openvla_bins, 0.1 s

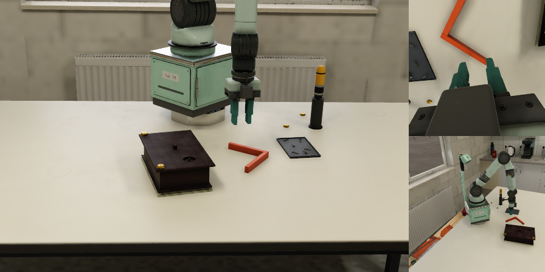R 109 -49 1721, -2 93 37, -97 7 -23, 32. Camera 710, 2 -93 -38

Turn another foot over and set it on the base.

143 125 139 128 131 129 87
